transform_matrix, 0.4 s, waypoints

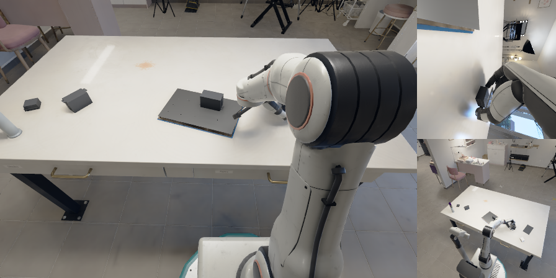R 652 -168 23, -6 -77 -64, 100 -8 0, 44, tips 21 21 176, 21 112 178, 9 61 105, -14 57 93, -30 55 85. Base. Head 0 50. Camera 18 156 592, 64 0 -77, 0 -100 0
matrix: 0.050 0.997 -0.058 0.652 0.639 -0.077 -0.766 -0.168 -0.768 0.002 -0.641 0.023; gripper: 0.044; thumb: 0.021 0.021 0.176; index: 0.021 0.112 0.178; middle: 0.009 0.061 0.105; ring: -0.014 0.057 0.093; little: -0.030 0.055 0.085
base: 0.000 0.000 0.000
head: 0.000 0.874

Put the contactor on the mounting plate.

matrix: 0.057 0.996 -0.064 0.653 0.638 -0.086 -0.765 -0.167 -0.768 0.003 -0.641 0.024; gripper: 0.034; thumb: 0.021 0.029 0.176; index: 0.021 0.103 0.178; little: -0.029 0.055 0.085
base: 0.000 -0.001 0.000
